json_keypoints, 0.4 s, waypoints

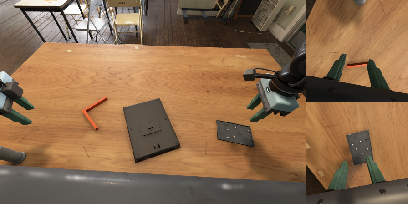R 427 -320 182, -1 0 -100, 98 -18 -1, 40. L 371 409 204, 1 -1 -100, 91 41 0, 48. Base. Head 3 54. Camera 182 4 554, 59 3 -81, 5 -100 0
{"right": {"points": [427.9, -320.1, 301.9, 397.0, -314.4, 182.2, 456.4, -325.4, 181.6]}, "left": {"points": [370.1, 409.2, 324.4, 401.7, 422.6, 204.6, 340.2, 394.6, 204.3]}, "base": [0.0, 0.0, 0.000], "head": [0.051, 0.941]}

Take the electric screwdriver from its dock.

{"right": {"points": [427.6, -320.3, 301.8, 397.1, -314.5, 182.0, 456.5, -325.7, 181.6]}, "left": {"points": [326.6, 475.0, 350.8, 355.6, 491.3, 230.6, 296.5, 458.7, 230.9]}, "base": [-0.4, -0.3, 0.000], "head": [0.046, 0.942]}
